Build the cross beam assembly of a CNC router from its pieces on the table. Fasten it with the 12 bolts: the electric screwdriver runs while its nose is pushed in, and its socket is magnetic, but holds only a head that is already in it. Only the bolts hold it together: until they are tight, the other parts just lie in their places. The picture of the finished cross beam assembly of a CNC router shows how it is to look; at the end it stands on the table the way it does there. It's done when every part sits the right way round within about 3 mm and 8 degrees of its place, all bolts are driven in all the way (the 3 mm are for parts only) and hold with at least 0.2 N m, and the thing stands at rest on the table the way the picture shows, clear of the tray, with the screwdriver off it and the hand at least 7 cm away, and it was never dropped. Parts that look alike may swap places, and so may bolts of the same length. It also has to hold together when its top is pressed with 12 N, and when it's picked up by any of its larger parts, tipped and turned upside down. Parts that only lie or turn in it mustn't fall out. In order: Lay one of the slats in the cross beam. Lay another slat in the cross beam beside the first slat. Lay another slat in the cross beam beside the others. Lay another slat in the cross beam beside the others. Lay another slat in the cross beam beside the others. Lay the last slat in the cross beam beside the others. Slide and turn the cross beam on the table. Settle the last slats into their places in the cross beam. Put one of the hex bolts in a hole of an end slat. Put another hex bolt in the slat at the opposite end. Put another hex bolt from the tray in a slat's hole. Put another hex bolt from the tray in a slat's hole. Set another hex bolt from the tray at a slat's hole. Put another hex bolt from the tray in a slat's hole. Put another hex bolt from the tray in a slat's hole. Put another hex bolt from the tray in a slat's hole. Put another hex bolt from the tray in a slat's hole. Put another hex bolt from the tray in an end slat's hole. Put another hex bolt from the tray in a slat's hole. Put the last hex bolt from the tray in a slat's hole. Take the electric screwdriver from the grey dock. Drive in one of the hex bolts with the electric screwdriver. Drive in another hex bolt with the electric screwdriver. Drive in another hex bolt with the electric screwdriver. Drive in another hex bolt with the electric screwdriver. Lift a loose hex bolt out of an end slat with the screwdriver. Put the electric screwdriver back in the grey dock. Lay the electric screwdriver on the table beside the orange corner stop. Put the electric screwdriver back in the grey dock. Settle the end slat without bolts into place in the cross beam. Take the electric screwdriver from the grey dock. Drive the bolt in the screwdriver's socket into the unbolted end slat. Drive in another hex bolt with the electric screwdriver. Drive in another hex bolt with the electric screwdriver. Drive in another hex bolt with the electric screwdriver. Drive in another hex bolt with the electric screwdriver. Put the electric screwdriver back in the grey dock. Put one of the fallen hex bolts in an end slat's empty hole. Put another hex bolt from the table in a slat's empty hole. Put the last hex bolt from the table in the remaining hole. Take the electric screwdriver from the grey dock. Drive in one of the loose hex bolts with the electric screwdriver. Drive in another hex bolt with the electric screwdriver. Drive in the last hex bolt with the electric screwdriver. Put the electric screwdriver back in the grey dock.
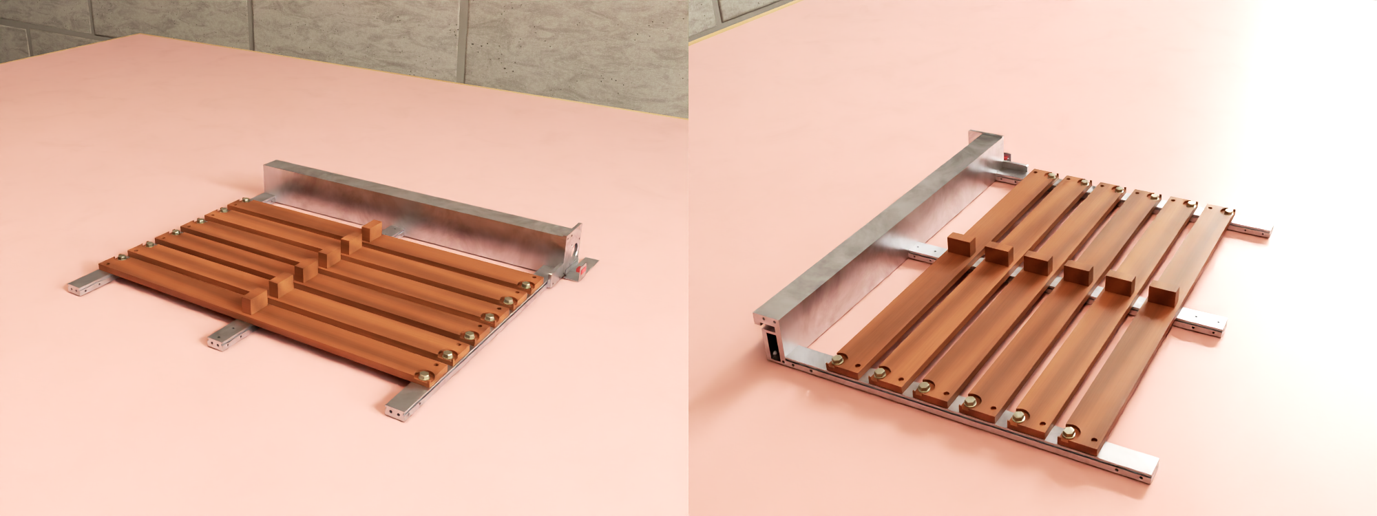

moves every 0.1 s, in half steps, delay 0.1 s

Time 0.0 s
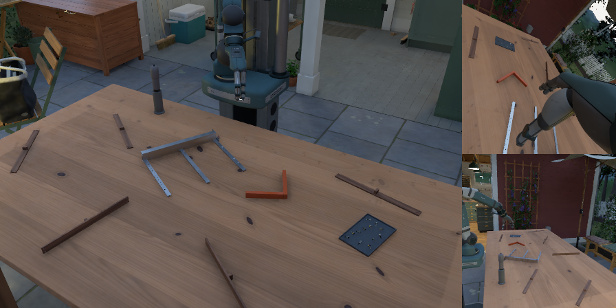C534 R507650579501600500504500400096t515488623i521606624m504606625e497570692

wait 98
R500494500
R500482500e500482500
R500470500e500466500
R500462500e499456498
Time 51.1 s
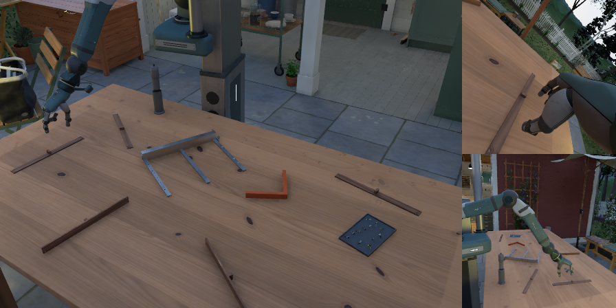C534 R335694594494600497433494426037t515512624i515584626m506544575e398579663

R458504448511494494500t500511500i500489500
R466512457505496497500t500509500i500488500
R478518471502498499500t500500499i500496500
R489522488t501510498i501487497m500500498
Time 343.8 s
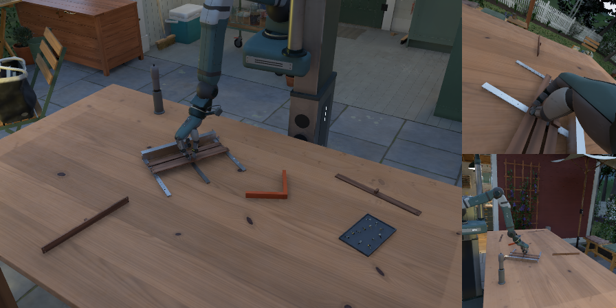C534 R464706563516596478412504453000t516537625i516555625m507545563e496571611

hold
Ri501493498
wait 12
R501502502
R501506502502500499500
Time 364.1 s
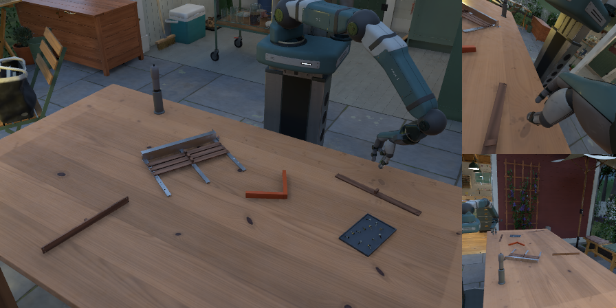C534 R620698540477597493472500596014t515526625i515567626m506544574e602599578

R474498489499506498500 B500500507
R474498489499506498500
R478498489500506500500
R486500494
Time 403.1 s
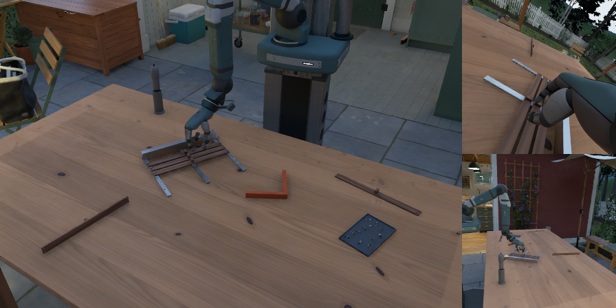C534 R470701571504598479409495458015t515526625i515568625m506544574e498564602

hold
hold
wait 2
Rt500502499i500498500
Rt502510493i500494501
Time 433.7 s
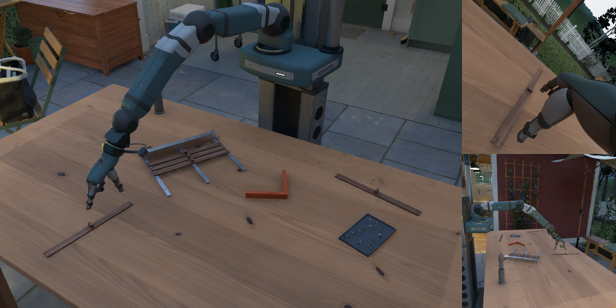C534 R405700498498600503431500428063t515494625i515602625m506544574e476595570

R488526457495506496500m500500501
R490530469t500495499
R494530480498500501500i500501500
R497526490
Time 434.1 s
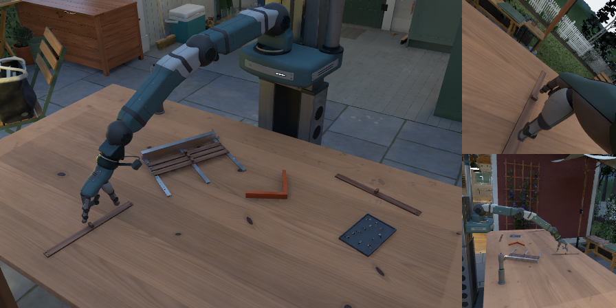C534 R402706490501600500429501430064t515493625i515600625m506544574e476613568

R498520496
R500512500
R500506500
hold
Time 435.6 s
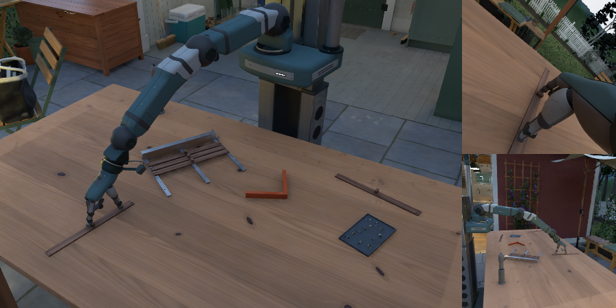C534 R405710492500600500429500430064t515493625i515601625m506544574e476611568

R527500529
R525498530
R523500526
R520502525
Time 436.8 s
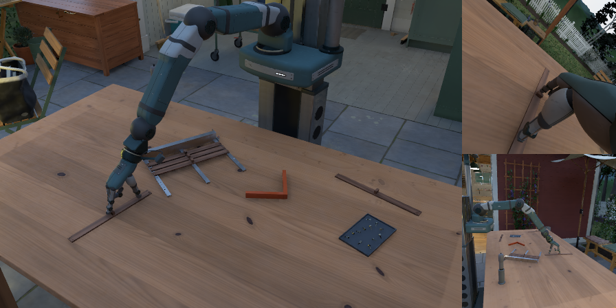C534 R416709505500600500429500430064t515493625i515601625m506544574e477592570

R494462497501498502500t500511500i500489500
R487448493502494504500
R475456488505494504500t500509499i500493499
R462476484505494504500t500509499i500492499
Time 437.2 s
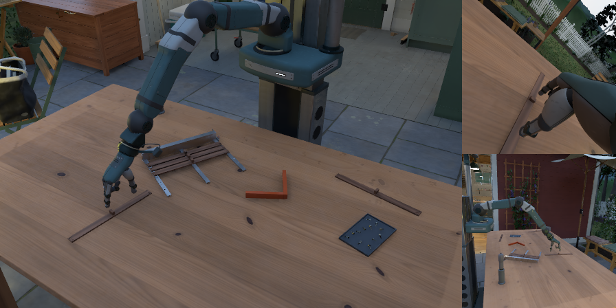C534 R414701504498600501430499429050t516502625i515591626m506544574e478587570

R460492485504496503500t500511500i500489500
R467498488t500512500i500488500
R478498494t500511500i500488500
Rt500509500i500488500
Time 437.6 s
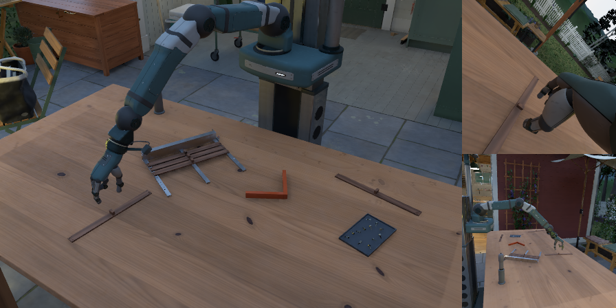C534 R406698501496600504432500427033t516514624i515580625m506544574e476592571

Rt500508500i500495500
R500500500t500503500i500495500
Rt500502499i500495499m500500499
Rt500505499i501490498m500500497
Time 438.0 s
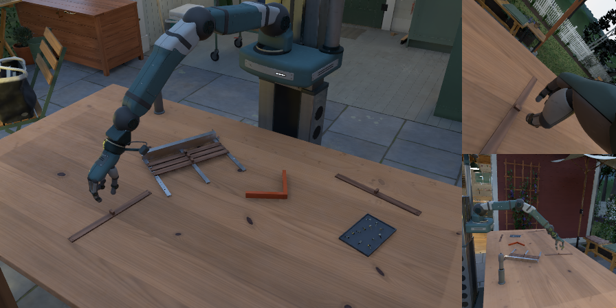C534 R405698500496600504432500427019t515523624i515570626m506544574e476593571

Rt500506499i501491498
Rm500500497
Rt500504500i500498500m500500497
Rt500498501i499507502m500500502
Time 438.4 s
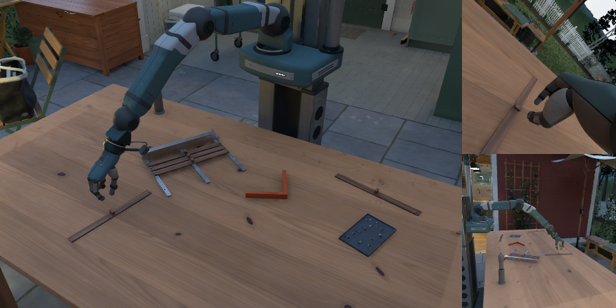C534 R405698500496600503432500427008t516529623i516560624m507544570e476593571

Ri499508502m500500502
hold
R500500500500500500500m500500502
hold
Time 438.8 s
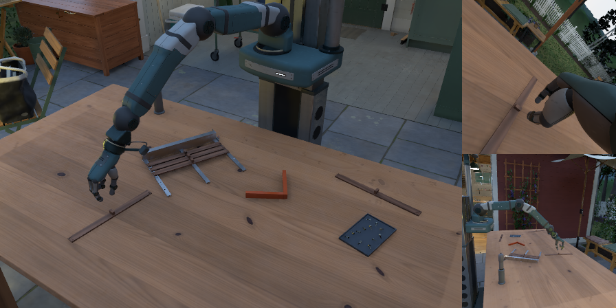C534 R405698500496600503432500427013t515527624i515567625m507544572e476593571

hold
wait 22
R497500499
R496500497
hold
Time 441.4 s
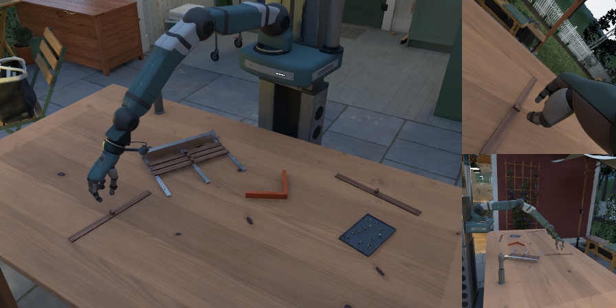C534 R405698500496600503432500427014t515527624i515567626m507544574e476593571

hold
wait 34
R505508497t500503499i500497499
R511522492t500507498i500493498m500500498
R516536487500498500500t500508498i501492498m500500497
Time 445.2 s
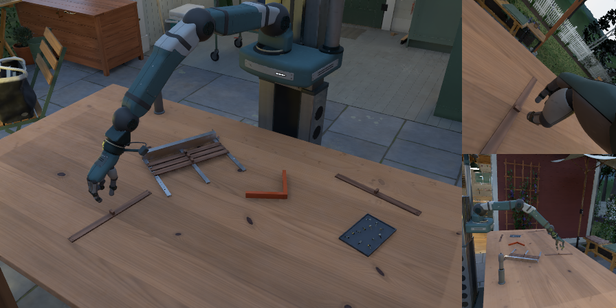C534 R405699500496600503432500427013t515527624i515567625m507544574e476594570

R514546488m500500497
R509544491498498501500t500503500m500500497
R504536495i500499500m500500497
R502522499t500494502i499506502m499500502
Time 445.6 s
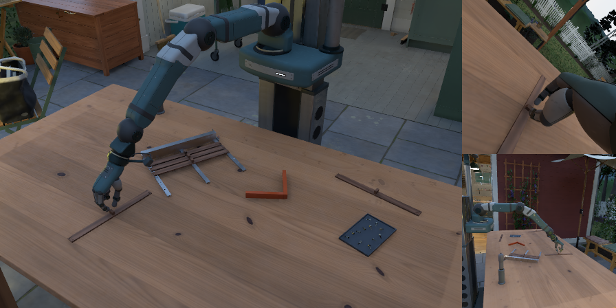C534 R408708497496600503433500426002t516535622i516559623m507544570e476601569

R503510501m499500502
Rm500500502
Rm500500502
Rt499498500i499502500m500500502
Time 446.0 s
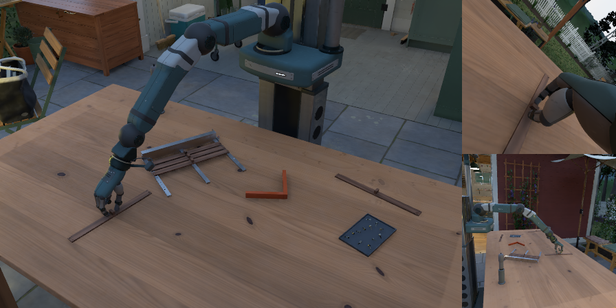C534 R408711497496600503433499426009t515530624i516564625m506544571e476604568

Rt500505500i500496500m500500503
Rt500505500
hold
Rt500504500i501495500
Rt500504500i501495500
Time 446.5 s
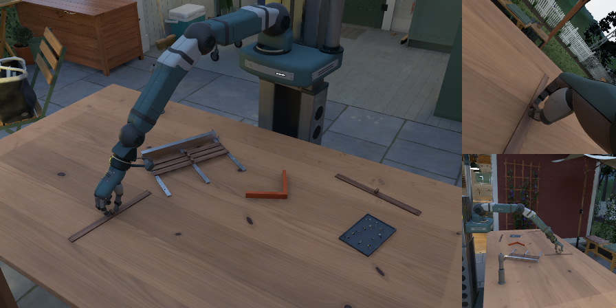C534 R408711497496600503433499426004t515534624i516561625m506544574e476604568

Rt500504500i501495500
Rt500504500i500494500
Rt499500500i500496500
Rt500504499i500495498m500500499
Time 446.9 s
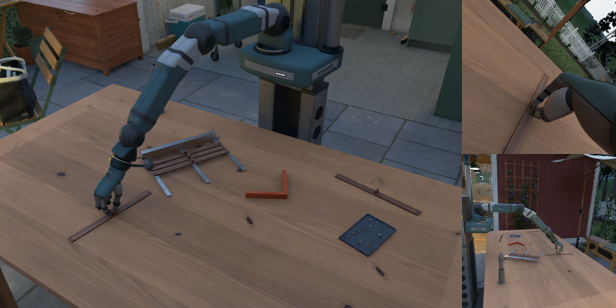C534 R408710497496600503433499426000t515537625i516557626m506544574e476604568

Rt501508497i502492496m500500497
hold
Rt501509497i502491497m500500497
R500500500m500500497
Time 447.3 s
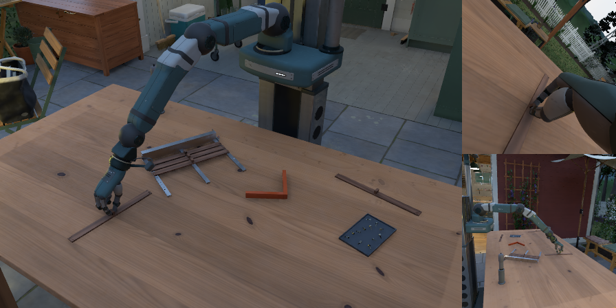C534 R408711497496600503433499426000t515538624i517556625m506544572e476604568

R500498500m500500497
R500494500i501491497m500500497
R498490501m500500497
R498482501m500500497
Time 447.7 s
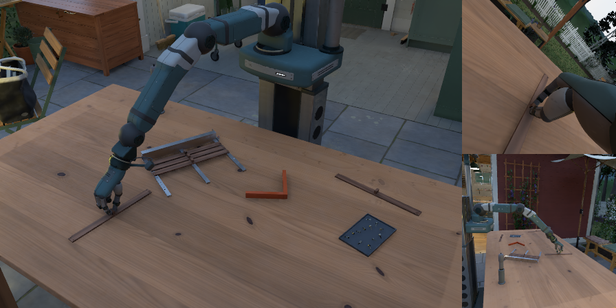C534 R408710497496600503433499426000t515538624i517556626m506544568e476603569

R500476500m500500497
R503470501t501508498m500500497
R502462499
R500462500m500501498
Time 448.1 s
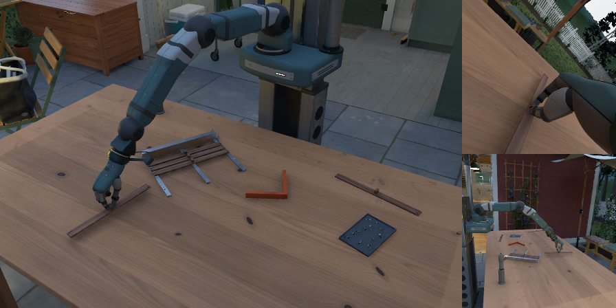C534 R408703497496600502433499426000t515538624i517556626m507544564e477597569

R500466500
R500474500502500499500
R500482500
R500490500
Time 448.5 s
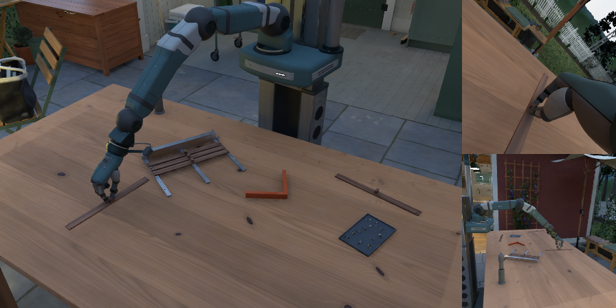C534 R408698497496600503433500426000t515538624i517556626m507545563e477593569

hold
hold
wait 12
R500498500
R500482500
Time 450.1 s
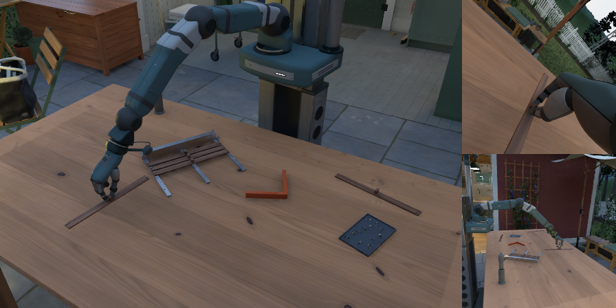C534 R408697497496600503433500426000t515538624i517556626m506545563e477592569

R499460503
R492448527500504500500
R485448556500508500500
R485466581500512500500
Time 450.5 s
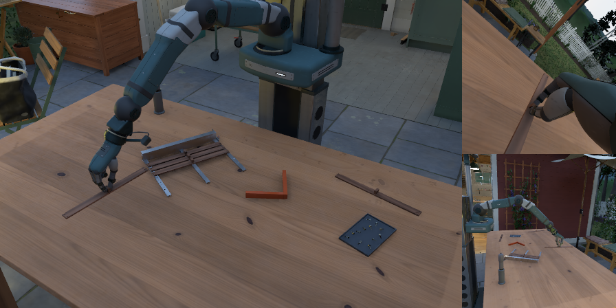C534 R407689501496600503432500427000t515538624i517556626m507545563e478585571

R487488598500514500500
R490500603500516500500
R490500603500516500500
R492498604500516500500
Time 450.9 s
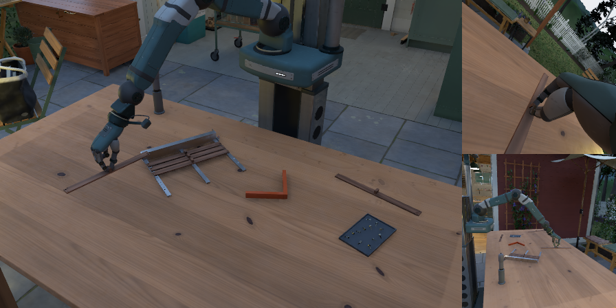C534 R405686525496600502423499436000t515538624i517556626m507545563e476570582

R496500607500516500500
R501502606500516500500
R504502605500516500500
R509500604500516500500
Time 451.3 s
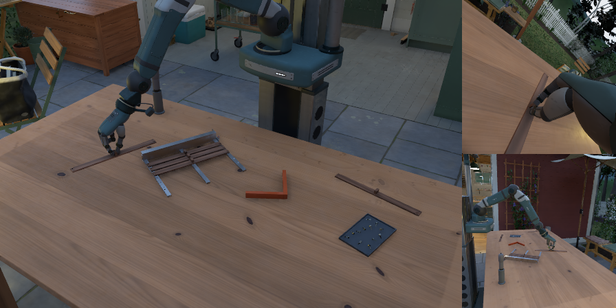C534 R405686544496600502417498444000t515538624i517556626m506545563e475565589

R512500607501518497500
R516500610501518497500
R519498608500518500500
R524498603500516500500
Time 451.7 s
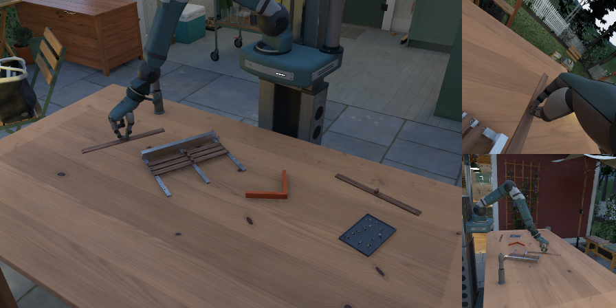C534 R408686567497600502410498456000t515538624i517556626m507545563e474558599

R528502598500516500500
R530512590500516500500
R528522578502514499500t502509497
R519536551502508499500
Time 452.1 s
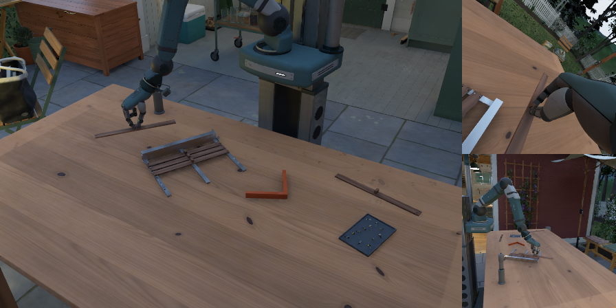C534 R415687587496600502406497467000t515538624i517556626m507545563e474553608

R508546523
R502534508
R500514504
R499500503500502500500
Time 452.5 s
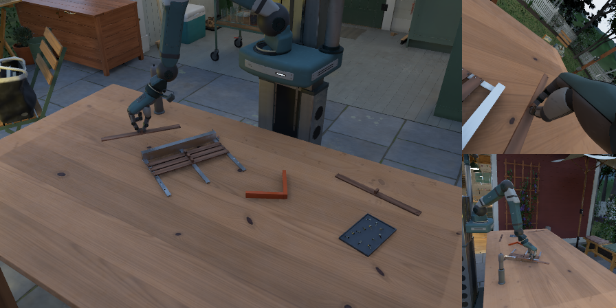C534 R416695592497600503405498469000t516538624i517556626m507545563e470558610

hold
R499500498500500500500
R500500500
Rt501508497 B493500500
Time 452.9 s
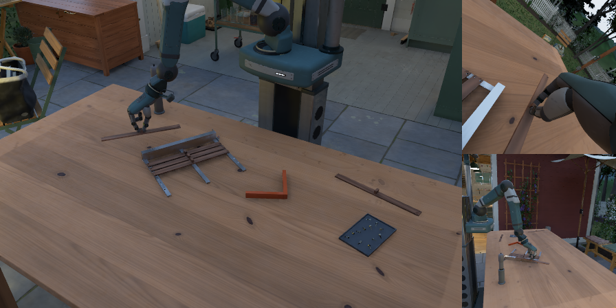C534 R416695592497600502405498470000t516538624i517556626m507545563e470558610

B481500500
Ri501492498 B468500501
R504496503 B457500501
R502498499 B448500501
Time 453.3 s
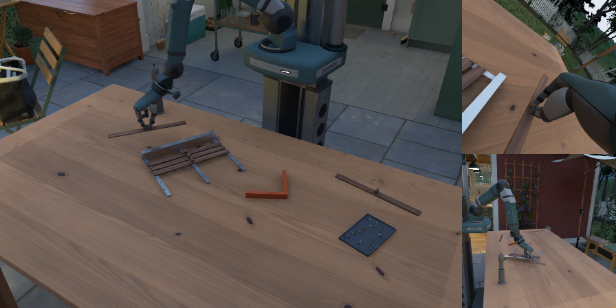C534 R423695600497600502405498470000t516538624i516556626m507545563e475558616

B442500501
B438500501
B439500501
B441500500
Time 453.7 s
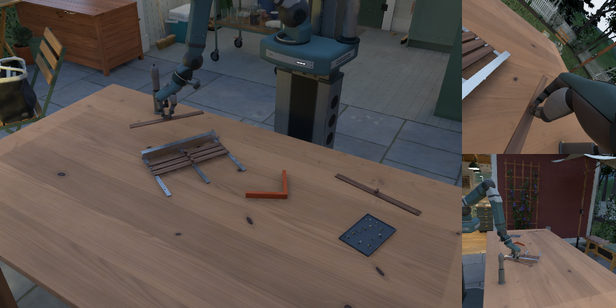C534 R439694619497600502405498470000t516538624i516556626m507545563e491558634

B448500500
R498500501 B457500500
R497502499 B468500500
B480500500
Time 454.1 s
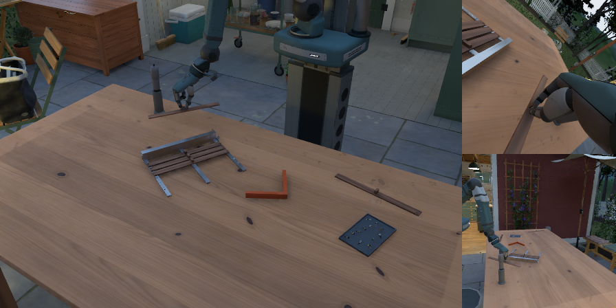C534 R453694635497600502405498470000t516538624i516556626m507545563e505558652

B493500501
R501502493 B500500508
R504502482500496500500t501508498i501491497 B501500519
R513500470500492500500 B500500532
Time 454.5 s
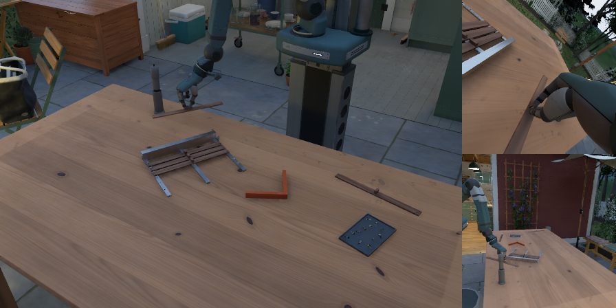C534 R456695634497600502405498468000t516538624i516556626m507545563e509558655

R520498462500490500500 B500500544
R522498456500490500500 B500500554
R523500458500490500500 B500500562
R524500464500490500500 B500500569
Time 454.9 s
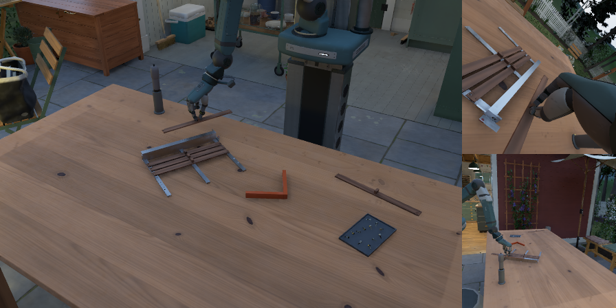C534 R470695609497600501415498448000t516538624i516556626m507545563e515558641

R523500472500492500500 B500500574
R518500479 B500500576
R513500486499498498500 B500500576
B500500573
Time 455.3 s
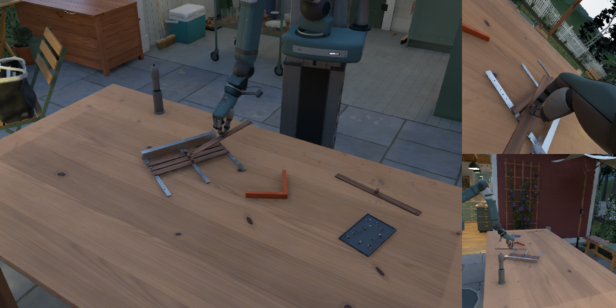C534 R498695577497600500434498425000t516538624i516556626m507545563e534558620

R500498500 B500500569
R491498505500502500500 B500500563
R483500511500504500500 B500500555
R476500515498506501500t500508497 B500500545
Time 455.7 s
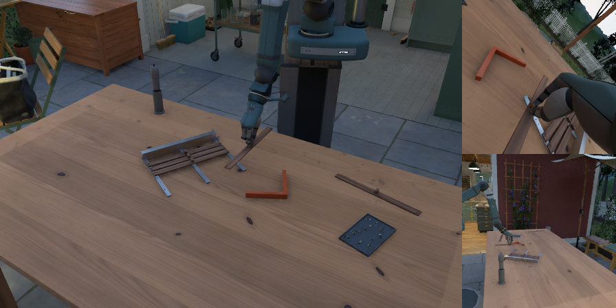C534 R517694564497600500448498415000t516538624i516556626m507545563e544558613

R468500517498508501500 B500500534
R461500521500510500500 B500500522
R456500524502510499500 B500500509
R454500525501510502500 B506500501
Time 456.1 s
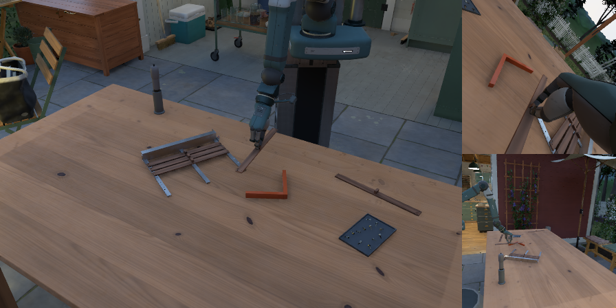C534 R522695562497600499450498414000t515538624i516556626m507545563e549558611

R463500520501508502500t501508498 B517500499
R476502511500506500500 B530500499
R486502503 B542500499
B551500499
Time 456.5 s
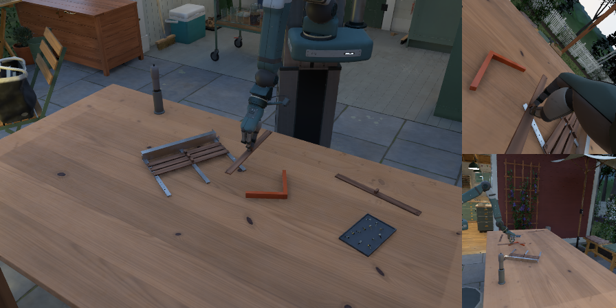C534 R515695557496600499445498416000t515538624i516556626m507545563e545558606

B558500499
R497500499 B562500499
B563500499
R500500500500500500500 B560500500
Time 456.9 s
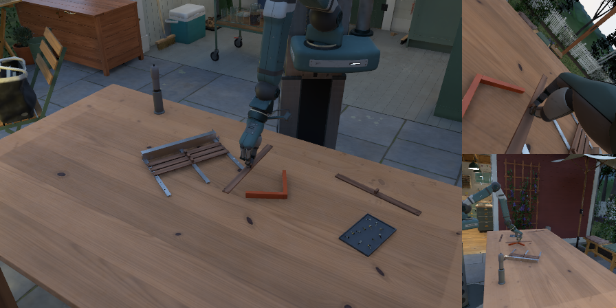C534 R513695531496600500445498417000t515538624i516556626m507545563e544558582

B555500500
B547500500
B536500500
B524500500
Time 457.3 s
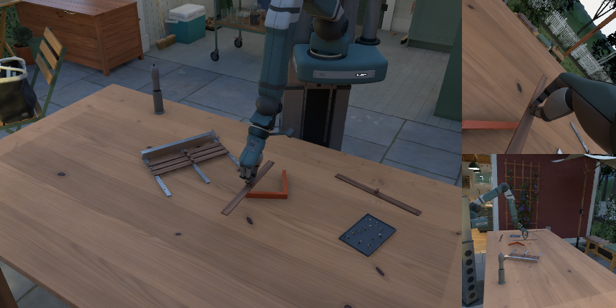C534 R513695508496600500445498417000t515538624i516556626m507545563e543558558

R502498504 B512500500
hold
hold
hold
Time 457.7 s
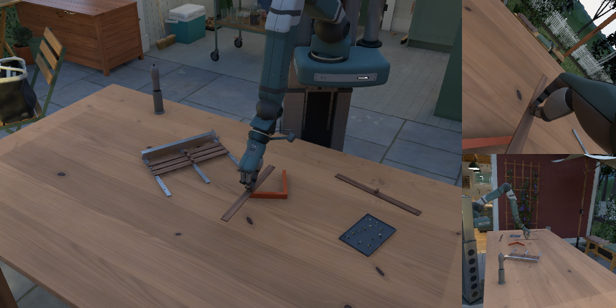C534 R513695504496600500445498417000t515538624i516556626m507545563e543558552

hold
hold
hold
hold
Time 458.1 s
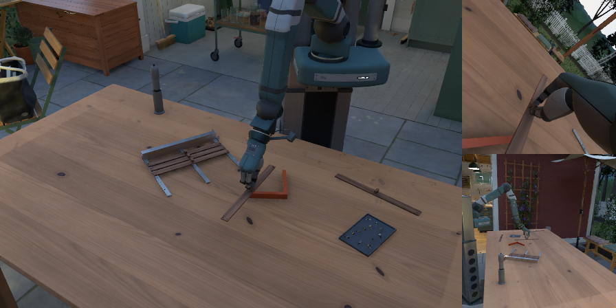C534 R513695504496600500445498417000t515538624i516556626m507545563e543558552

hold
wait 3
R498492501
R492476507500502500500
R479468516500506500500
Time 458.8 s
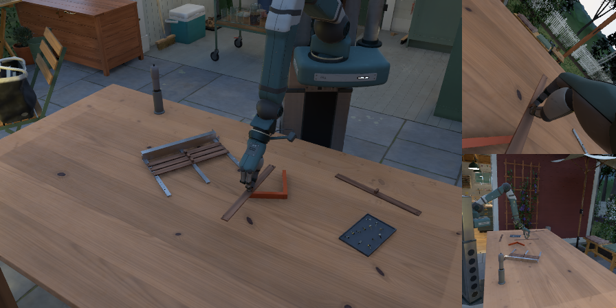C534 R513694504496600500445498417000t515538624i516556626m507545563e543558552

R454478534500514500500
R433492549500520500500
R420496562500522500500
R417496570501522502500
